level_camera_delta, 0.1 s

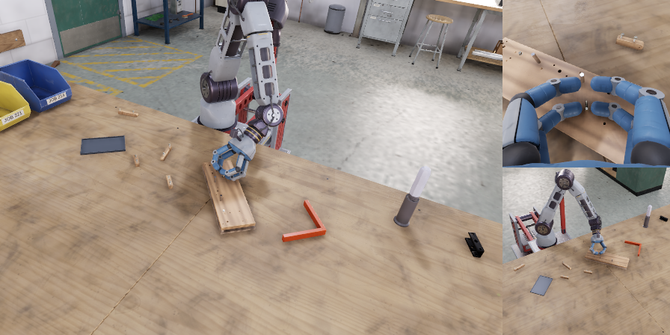R -33 723 927, -57 62 -53, -68 0 73, 10, tips 18 -13 131, 18 13 131, -18 14 130, -18 -14 130. Base. Camera 764, 5 59 80, 100 -9 0

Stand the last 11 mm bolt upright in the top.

R500501500500500500501i500500500m500499500r500500500
